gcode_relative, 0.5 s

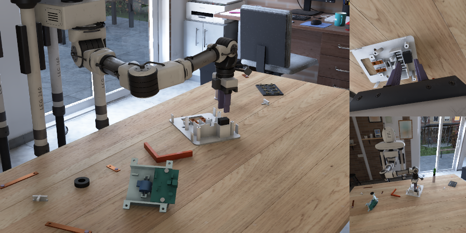R 665 255 119, 0 0 -100, 87 -49 0, 33. Base. Camera 1582 -1219 779, -57 73 -37, 79 61 0

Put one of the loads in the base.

G91 G1 X-0.2 Y0.2 Z62.7
